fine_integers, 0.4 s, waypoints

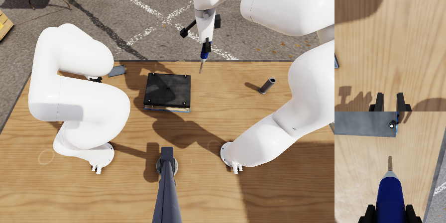R 495 -182 301, -1 -26 -97, 100 -4 0, 36. L 420 364 152, 1 0 -100, -100 -10 -1, 15. Head 0 63. Camera -97 0 788, 45 0 -89, 0 -100 0
49538,-18164,30059,21192,20465,-2853,3625,42043,36412,15209,-23228,21107,-111,1530,-9,11001

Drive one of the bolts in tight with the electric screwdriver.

50154,-11990,29047,20365,21144,-2699,23,42048,36414,15209,-23232,21113,-115,1530,-33,11001
